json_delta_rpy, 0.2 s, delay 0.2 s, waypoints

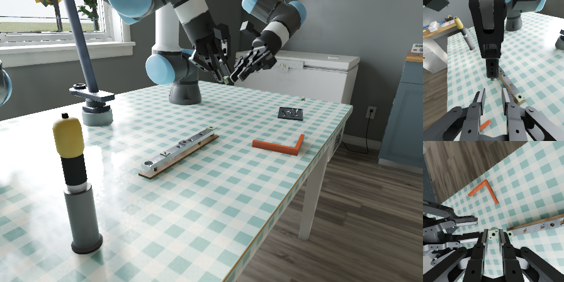R 444 84 219, 35 33 -88, -32 -84 -44, 18. L 473 145 206, -22 -79 -58, -89 40 -22, 29. Camera 843 -585 342, -49 78 -39, 84 54 3

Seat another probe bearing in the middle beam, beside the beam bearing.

{"right": {"position": {"x": -8.0, "y": -4.7, "z": 7.0}, "rotation": {"roll": -1.4, "pitch": 1.2, "yaw": 1.2}, "grip": 0.10}, "left": {"position": {"x": 11.0, "y": 71.3, "z": 1.2}, "rotation": {"roll": 0.3, "pitch": -0.1, "yaw": -0.7}}}
